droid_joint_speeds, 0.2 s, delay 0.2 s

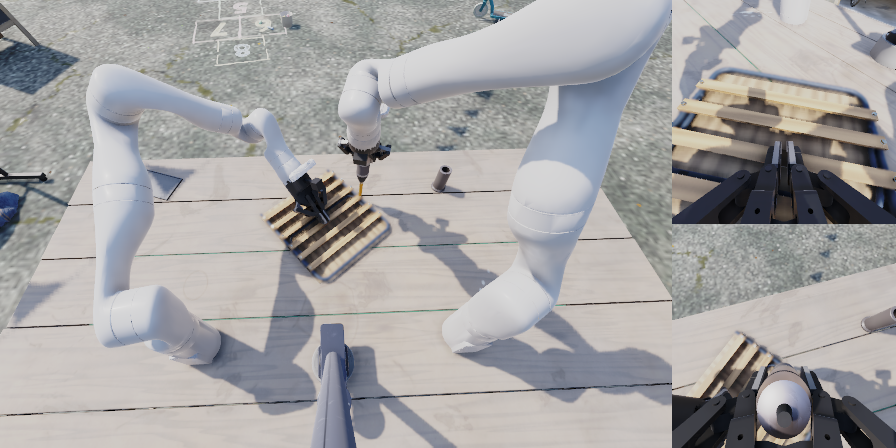R joints 30 22 -14 106 39 46 96, 493 -105 209, 42 -12 -90, -27 -96 0, 38. L joints -10 69 -48 87 1 56 106, 408 19 49, -53 -53 -66, -75 65 8, 6. Camera -92 -3 811, 52 -2 -85, -4 -100 0

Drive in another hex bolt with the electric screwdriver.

[-0.01, 0.00, 0.01, 0.03, 0.02, -0.03, -0.02, 0.68, 0.00, 0.00, 0.00, 0.00, 0.00, 0.00, 0.00, 0.90]
